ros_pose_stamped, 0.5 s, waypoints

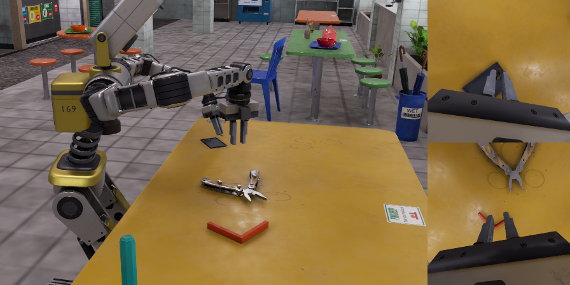R 459 -201 242, 0 0 -100, 93 35 0, 22. L 458 416 62, 29 -35 -89, -48 -86 18, 13. Base. Camera 271 -1623 747, 7 94 -34, 100 -7 1
right_pose: {position: {x: 0.4594, y: -0.2011, z: 0.2419}, orientation: {x: 0.568, y: 0.823, z: -0.001, w: 0.000}}
right_gripper: {position: 0.0222}
left_pose: {position: {x: 0.4575, y: 0.4157, z: 0.0618}, orientation: {x: 0.945, y: -0.228, z: 0.189, w: 0.138}}
left_gripper: {position: 0.0135}
base: {forward: 0.0000, left: 0.0000, turn_left: 0.000}

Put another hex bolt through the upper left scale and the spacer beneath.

right_pose: {position: {x: 0.4594, y: -0.2012, z: 0.2418}, orientation: {x: 0.568, y: 0.823, z: -0.001, w: 0.000}}
left_pose: {position: {x: 0.4865, y: 0.3162, z: 0.0655}, orientation: {x: 0.975, y: 0.053, z: 0.055, w: 0.208}}
left_gripper: {position: 0.0000}
base: {forward: -0.0001, left: 0.0001, turn_left: 0.000}
